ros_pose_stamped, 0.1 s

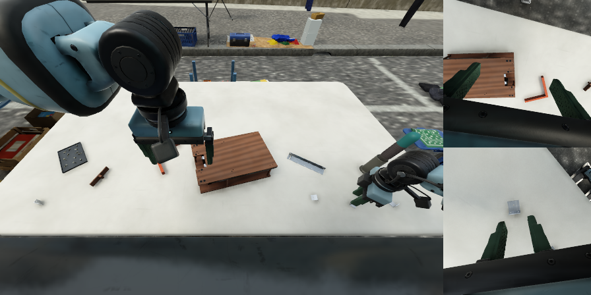R 369 -481 50, 0 0 -100, -81 58 0, 34. L 356 86 319, 0 0 -100, 0 100 0, 110. Base. Camera 160 0 604, 62 0 -78, 0 -100 0
right_pose: {position: {x: 0.3691, y: -0.4810, z: 0.0502}, orientation: {x: -0.456, y: 0.890, z: 0.000, w: 0.000}}
right_gripper: {position: 0.0335}
left_pose: {position: {x: 0.3556, y: 0.0861, z: 0.3192}, orientation: {x: 0.000, y: 1.000, z: 0.001, w: 0.000}}
left_gripper: {position: 0.1100}
base: {forward: 0.0000, left: 0.0000, turn_left: 0.000}

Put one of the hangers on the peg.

right_pose: {position: {x: 0.3698, y: -0.4854, z: 0.0397}, orientation: {x: -0.418, y: 0.908, z: -0.002, w: -0.001}}
